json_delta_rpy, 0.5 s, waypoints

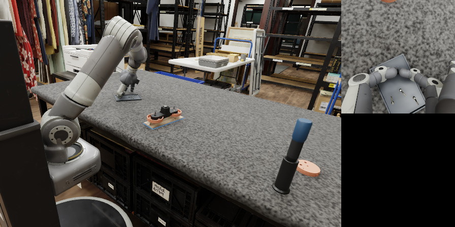R 545 254 10, -16 37 -92, 87 50 4, 4, tips 0 -15 158, 30 124 157, 0 13 160, -30 125 157. Base. Camera -236 -680 427, 75 53 -40, 60 -80 7

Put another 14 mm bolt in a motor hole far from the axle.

{"arm": {"grip": 0.00, "thumb": {"thumb_x": 0.0, "thumb_y": 6.7, "thumb_z": -1.6}, "index": {"index_x": 0.0, "index_y": -6.0, "index_z": 5.0}, "middle": {"middle_x": 0.0, "middle_y": -9.4, "middle_z": -2.4}, "ring": {"ring_x": 0.0, "ring_y": -7.0, "ring_z": 6.0}}}
